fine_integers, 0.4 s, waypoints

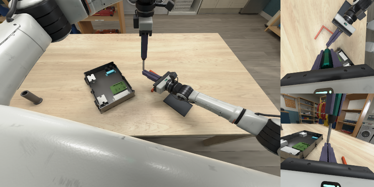R 577 99 106, 49 85 -19, 86 -50 0, 2. L 584 109 235, 0 -1 -100, -97 -25 0, 29. Base. Camera 138 17 568, 53 13 -84, 24 -97 0
57719,9901,10560,-17606,-10136,-14513,174,58404,10886,23454,24774,-19188,43,2899,0,0,0

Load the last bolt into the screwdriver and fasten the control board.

57726,9902,10661,-17581,-10128,-14536,94,58354,10810,23362,23807,-20393,53,14,-5,-1,0
